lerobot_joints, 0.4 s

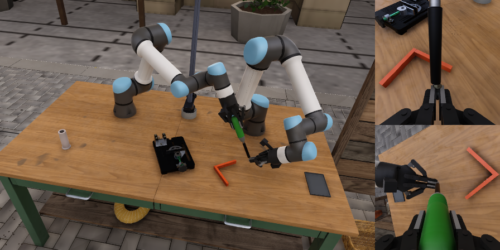R joints 52 28 78 135 84 -113, 416 293 277, 22 46 -86, -17 -85 -49, 33. L joints -32 15 112 81 66 22, 467 402 113, -34 -70 -63, -90 43 0, 4. Camera 1505 226 1048, -79 -12 -60, -18 98 3
{"right_j1.pos": 51.8, "right_j2.pos": 27.7, "right_j3.pos": 78.0, "right_j4.pos": 135.3, "right_j5.pos": 83.6, "right_j6.pos": -113.2, "right_grip.pos": 39, "left_j1.pos": -32.5, "left_j2.pos": 15.1, "left_j3.pos": 112.1, "left_j4.pos": 80.9, "left_j5.pos": 65.8, "left_j6.pos": 21.7, "left_grip.pos": 4}

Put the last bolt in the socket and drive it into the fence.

{"right_j1.pos": 51.9, "right_j2.pos": 28.0, "right_j3.pos": 78.0, "right_j4.pos": 135.7, "right_j5.pos": 83.5, "right_j6.pos": -109.6, "right_grip.pos": 28, "left_j1.pos": -32.9, "left_j2.pos": 16.3, "left_j3.pos": 112.0, "left_j4.pos": 81.5, "left_j5.pos": 65.9, "left_j6.pos": 21.3, "left_grip.pos": 0}
